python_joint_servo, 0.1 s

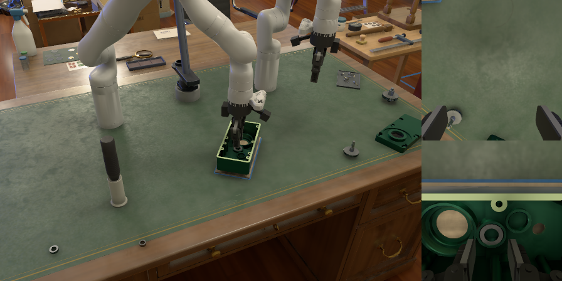R joints 24 46 -33 94 32 50 161, 418 13 70, 0 0 -100, 78 -63 1, 34. L joints -7 9 -11 114 2 58 127, 384 313 224, -1 0 -100, -74 67 1, 85. Camera 1319 -482 829, -73 32 -60, 40 91 0
right.servo_j([0.415, 0.807, -0.582, 1.636, 0.555, 0.870, 2.813])
right.gripper.move(0.034)
left.servo_j([-0.117, 0.157, -0.188, 1.984, 0.030, 1.015, 2.218])
left.gripper.move(0.085)

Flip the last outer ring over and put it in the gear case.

right.servo_j([0.411, 0.798, -0.588, 1.631, 0.549, 0.884, 2.818])
